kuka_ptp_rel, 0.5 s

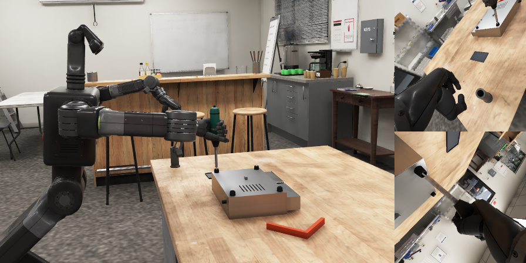R joints 93 22 -99 112 3 -83 2, 581 -36 984, 86 -50 -9, 48 86 -19, 0, tips 36 65 101, 19 34 73, 6 32 73, -9 28 70, -21 27 69. L joints 109 93 -93 107 103 -65 -16, 420 434 964, 0 -1 -100, -87 49 0, 4, tips 17 -33 107, 18 -61 108, 6 -43 74, -10 -40 66, -21 -39 59. Torso joints 228. Base. Camera 179 -1571 1303, 17 97 -19, 98 -18 -4

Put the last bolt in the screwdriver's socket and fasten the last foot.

R: PTP_REL {A1 -0.41, A2 0.08, A3 -0.25, A4 -0.28, A5 -0.54, A6 0.32, A7 0.21}
